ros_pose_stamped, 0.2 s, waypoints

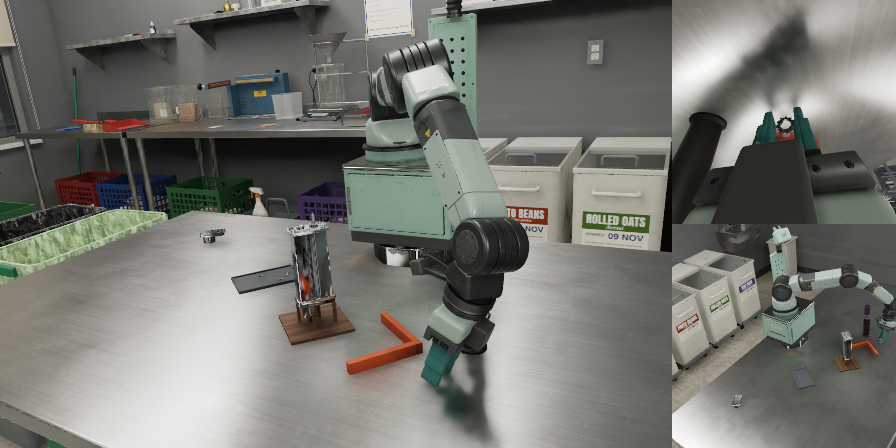R 489 241 20, -5 -37 -93, 99 -14 0, 27. Camera 1164 505 480, -81 -50 -29, -50 86 -9
pose: {position: {x: 0.4894, y: 0.2412, z: 0.0200}, orientation: {x: 0.741, y: 0.644, z: -0.142, w: 0.123}}
gripper: {position: 0.0273}

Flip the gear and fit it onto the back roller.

pose: {position: {x: 0.4887, y: 0.2384, z: 0.0340}, orientation: {x: 0.769, y: 0.626, z: -0.079, w: 0.104}}
gripper: {position: 0.0249}
